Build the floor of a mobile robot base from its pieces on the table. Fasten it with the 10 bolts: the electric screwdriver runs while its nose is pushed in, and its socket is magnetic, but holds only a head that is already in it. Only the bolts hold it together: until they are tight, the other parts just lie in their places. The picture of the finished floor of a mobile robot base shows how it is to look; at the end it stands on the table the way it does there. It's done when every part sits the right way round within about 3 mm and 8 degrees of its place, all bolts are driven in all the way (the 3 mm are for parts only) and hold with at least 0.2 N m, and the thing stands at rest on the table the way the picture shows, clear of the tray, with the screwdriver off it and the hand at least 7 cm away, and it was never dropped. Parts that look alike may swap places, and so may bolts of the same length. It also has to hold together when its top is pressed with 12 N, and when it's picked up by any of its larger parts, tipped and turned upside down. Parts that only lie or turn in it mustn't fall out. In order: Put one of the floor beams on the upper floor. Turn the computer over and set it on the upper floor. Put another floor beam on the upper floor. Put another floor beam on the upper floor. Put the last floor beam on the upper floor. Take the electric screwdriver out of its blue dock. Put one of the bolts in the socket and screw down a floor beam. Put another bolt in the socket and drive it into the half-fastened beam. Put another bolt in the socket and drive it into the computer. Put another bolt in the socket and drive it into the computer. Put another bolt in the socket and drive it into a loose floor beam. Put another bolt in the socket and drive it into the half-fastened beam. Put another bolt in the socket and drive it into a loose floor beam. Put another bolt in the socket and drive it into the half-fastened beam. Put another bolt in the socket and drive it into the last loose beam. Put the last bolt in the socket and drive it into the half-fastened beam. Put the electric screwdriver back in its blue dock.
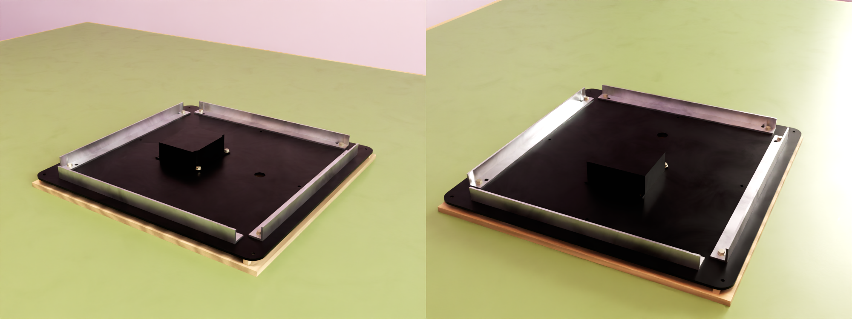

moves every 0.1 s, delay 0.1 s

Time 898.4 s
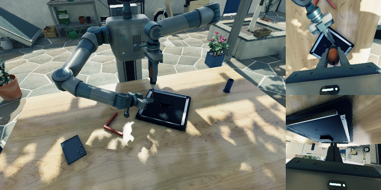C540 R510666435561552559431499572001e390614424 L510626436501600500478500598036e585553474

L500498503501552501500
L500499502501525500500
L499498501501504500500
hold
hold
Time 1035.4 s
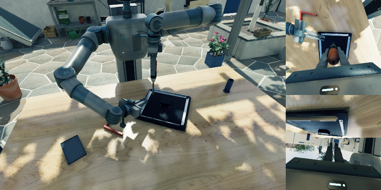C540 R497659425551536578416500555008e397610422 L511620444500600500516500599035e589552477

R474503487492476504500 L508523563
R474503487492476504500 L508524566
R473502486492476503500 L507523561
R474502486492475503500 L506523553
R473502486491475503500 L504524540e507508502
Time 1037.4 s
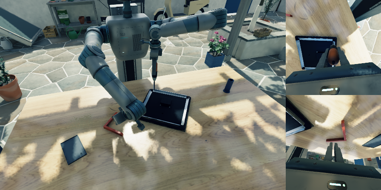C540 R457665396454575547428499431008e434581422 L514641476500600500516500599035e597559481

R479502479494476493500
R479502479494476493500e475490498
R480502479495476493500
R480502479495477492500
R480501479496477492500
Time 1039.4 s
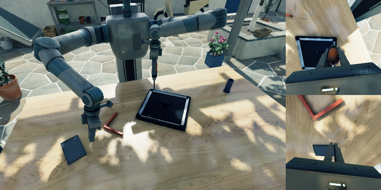C540 R427669362481597488552500415008e382574425 L514641476500600500516500599035e597558480

R484500485505476493500
R483500486505477494500
R483500486505477494500
R482500486506476494500
R483501487506476494500
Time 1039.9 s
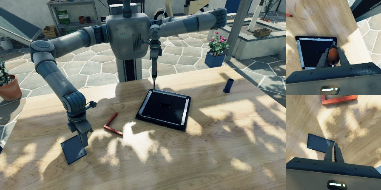C540 R420669355495600493580500439008e375579427 L514641476500600500516500599035e597558480

R483503487506477495500
R485507489505480496500
R488513491505484498492
R492517494503489499500
R495520497502493499500
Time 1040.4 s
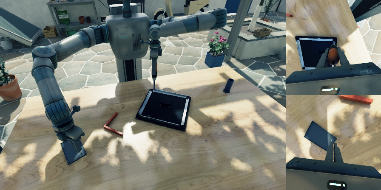C540 R415673351500600499591500459000e377586426 L514641476500600500516500599035e597558480

R498517500
R500513501
R500507501
hold
hold
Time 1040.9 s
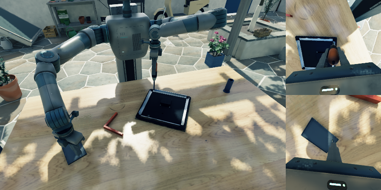C540 R414679350501600500593499462000e378589425 L514641476500600500516500599035e597558480

hold
hold
hold
hold
hold
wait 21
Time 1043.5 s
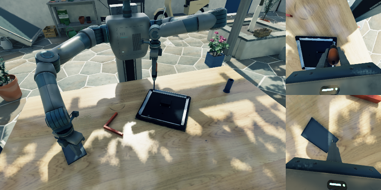C540 R414679350501600500593499462000e378589425 L514641476500600500516500599035e597558480

hold
hold
hold
hold
hold
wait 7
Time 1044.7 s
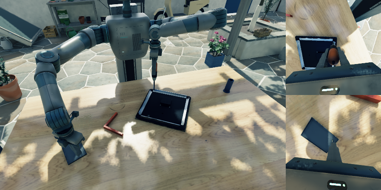C540 R414679350501600500593499462000e378589425 L514641476500600500516500599035e597558480

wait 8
R501499502
R501500503 L501499503
R502501506 L502500504
R504502510 L502501504
R506503514 L501501504
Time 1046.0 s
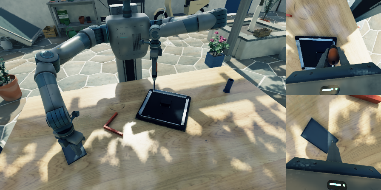C540 R415680351501600500593499462000e377589425 L515641477500600500516500599035e598559481

R507505515500501500500
R506506514 L500500502
R504507510 L500501502
R503507506
R502506503 L501501501
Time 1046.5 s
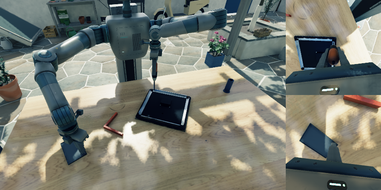C540 R417683356501600500592499461000e375590426 L515642477500600500516500599035e598559480

L501501501
R499501502
R497500503 L500499501
R494500504
R491500505
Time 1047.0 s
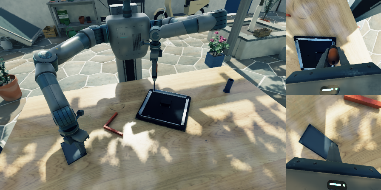C540 R416683356501600500592499461000e374590427 L515643477500600500516500599035e598560480

R489500505
R488500506
R488500506
R489500506
R491500505
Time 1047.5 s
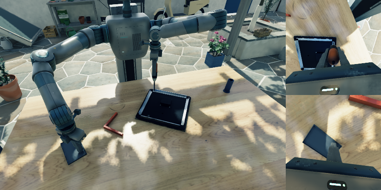C540 R412683358501600500592499461000e370590428 L515643477500600500516500599035e598560480

R494500504
R496498503
R498496501500500501500
R499493498499500501500
R500489494497500502514
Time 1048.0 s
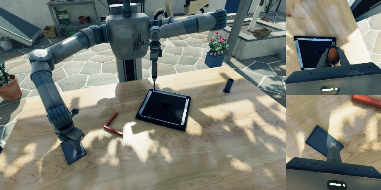C540 R410683358500600500592500461000e369589429 L515643477500600500516500599035e598560480

R499487489494500502509
R498487485493500503500
R497490485493500503500
R498492488494500503500
R499495493
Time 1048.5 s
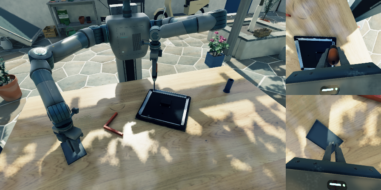C540 R409679353497600492592500461008e369587429 L515643477500600500516500599035e598560480

hold
hold
R500498501
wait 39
L500499501
R500501502500501500500 L500503501
R499504503500501500505 L501507502
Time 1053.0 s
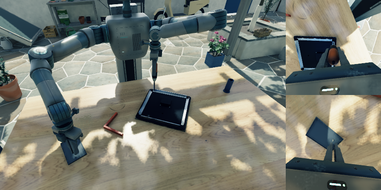C540 R409678352496599490592500461008e369587429 L515643477500600500516500599035e598560480

R498509504500502500500 L501506501
R498512504500503500500 L501505501
R499513503
R499511502500502500500
R500508502 L501503502
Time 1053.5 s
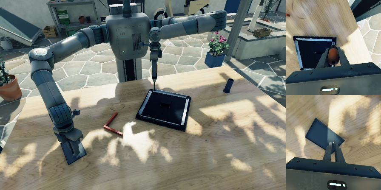C540 R408683353496599490591500459013e369589429 L515645477500600500516500599035e598561480

R500505501
L501504502
hold
R501499501
L500504501
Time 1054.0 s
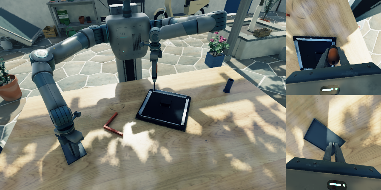C540 R408685353496599491591500458013e369590429 L515645477500600500516500599035e598561480

hold
L500505501
L501505502
hold
hold
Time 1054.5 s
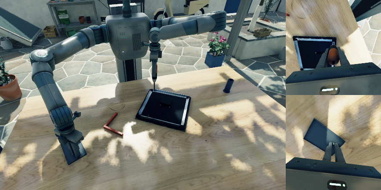C540 R408685353496599490591500458013e369590429 L515645477501600500516500599035e598562479

hold
hold
L501504501
hold
hold
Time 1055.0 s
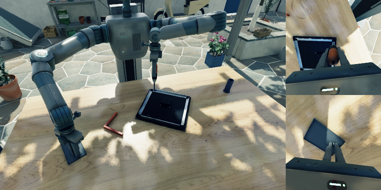C540 R408685353496599491591500458013e369590429 L515645477500600500516500599035e598562479

hold
hold
hold
hold
hold
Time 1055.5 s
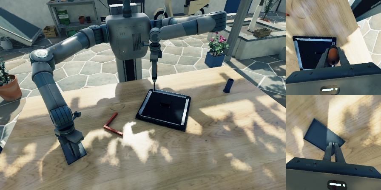C540 R408685353496599491591500458013e369590429 L515645477500600500516500599035e598562479

hold
hold
hold
hold
hold
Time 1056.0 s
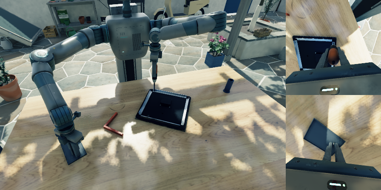C540 R408685353496599491591500458013e369590429 L515645477500600500515500599036e598562479

hold
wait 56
R501498500
hold
R501498499
R501499500
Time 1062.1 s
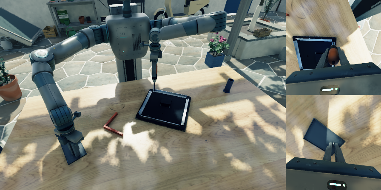C540 R408685353496599491591500458013e370590428 L515645477500600500516500599036e598562479

hold
R501500501
R501500501500500500487
hold
hold
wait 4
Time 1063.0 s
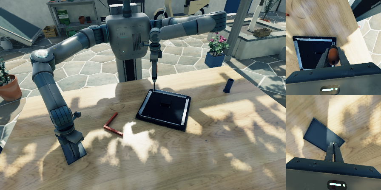C540 R409685352496599491591500458002e370590428 L515645477500600500516500599036e598562479

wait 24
R500498501
R500496501 L501502501
R500491501 L501500501
R500484502 L501496502
R503478504501501499500e500488500 L501489502
R508475509503502499500 L501480502
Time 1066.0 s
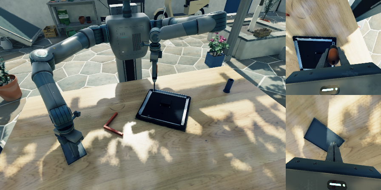C540 R409682352496599491591500458002e369588429 L515645477500600500516500599036e598561480

R517476516506503497500 L501471500500498500500e501481510
R527480526509504495500e508493497 L500465497500496500500
R537486534513506493500 L500464492500493500500
R547490540516508491500 L499466487499490500500
R554495545518509490500 L498472482499486500500
